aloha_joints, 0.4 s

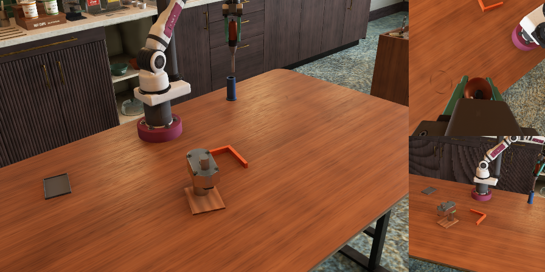R joints -102 36 65 -58 124 100, -22 401 274, 31 -28 -91, -66 -75 1, 36. Camera 1208 -676 737, -70 52 -49, 61 79 -5
[-1.776, 0.624, 1.130, -1.008, 2.158, 1.744, 0.45]

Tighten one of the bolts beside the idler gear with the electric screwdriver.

[-1.647, 0.608, 1.062, -1.093, 2.267, 1.605, 0.00]
